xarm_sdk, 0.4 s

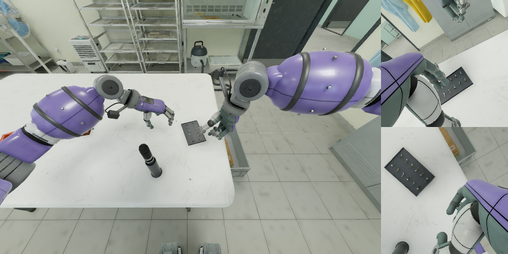R 427 -50 950, -26 71 -66, 36 -56 -74, 22, tips 17 21 106, 17 72 107, 7 44 74, -10 40 66. L 513 121 912, 4 -8 -100, -27 96 -9, 62, tips 15 -6 124, 24 -82 126, 6 -83 126, -10 -40 66. Base. Head 0 50. Camera 164 0 1307, 64 0 -77, 0 -100 0
right.set_servo_cartesian([427.3, -49.5, 950.2, -131.6, -6.3, 25.5])
right.set_gripper_position(193)
right.move_thumb(16.9, 21.2, 106.2)
right.move_index(16.6, 72.1, 107.3)
right.move_middle(6.7, 43.8, 73.8)
right.move_ring(-10.1, 40.2, 66.1)
left.set_servo_cartesian([513.1, 121.3, 911.8, -175.0, 1.1, -164.3])
left.set_gripper_position(547)
left.move_thumb(15.0, -5.7, 124.4)
left.move_index(23.8, -81.8, 125.7)
left.move_middle(5.9, -83.1, 125.6)
left.move_ring(-9.7, -40.0, 66.3)
base.move(0.0, 0.0, 0.0)
head.move(0.0, 50.0)

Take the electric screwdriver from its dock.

right.set_servo_cartesian([427.3, -49.5, 950.3, -131.6, -6.3, 25.5])
right.set_gripper_position(198)
right.move_thumb(16.9, 21.1, 106.2)
right.move_index(16.3, 72.6, 107.9)
right.move_middle(6.7, 43.9, 73.9)
right.move_ring(-10.1, 40.9, 65.4)
left.set_servo_cartesian([441.7, 130.7, 975.0, -177.2, 0.7, -167.0])
left.set_gripper_position(480)
left.move_thumb(15.1, -10.5, 124.5)
left.move_index(23.6, -80.6, 125.8)
left.move_middle(5.9, -80.2, 125.6)
left.move_ring(-9.8, -40.7, 65.7)
base.move(0.0, -0.1, 0.0)
